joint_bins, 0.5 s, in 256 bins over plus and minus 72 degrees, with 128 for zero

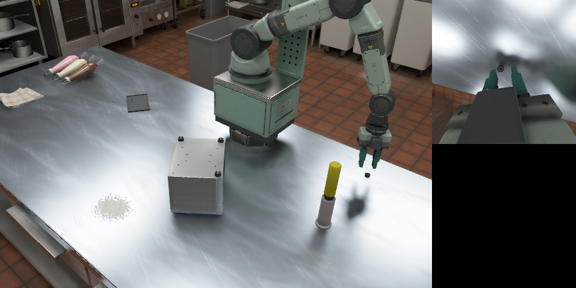R joints -98 54 -3 103 -8 21 72, -28 455 60, 9 4 -100, 53 -85 1, 32. Camera 1136 790 892, -62 -54 -57, -66 75 0

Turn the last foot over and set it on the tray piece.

127 130 128 127 127 128 127 87
